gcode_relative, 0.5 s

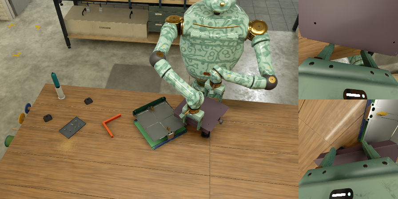R 547 -83 151, 3 0 -100, -47 -88 -2, 80. L 327 35 146, -1 2 -100, -47 -88 -2, 80. Base. Camera 1518 -133 1385, -67 -13 -73, -16 99 -3

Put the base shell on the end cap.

T1 G91 G1 X0.0 Y0.0 Z0.0 A0.0 B0.0 C0.0 S80.0
T2 G91 G1 X0.0 Y0.0 Z0.0 A0.0 B0.0 C0.0 S79.7
M100 (base) 2.6 -17.4 0.0
